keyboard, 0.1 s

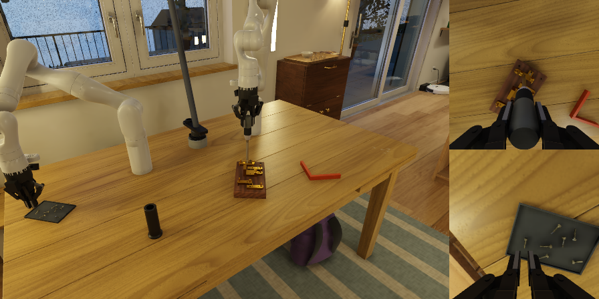R -720 627 797, -2 100 0, 100 2 5, 10. L 81 446 1058, 0 100 -1, 90 1 43, 31. Camera 687, -1 48 88, 100 3 0

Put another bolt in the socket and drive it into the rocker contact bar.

R> f1 s1 L> x31
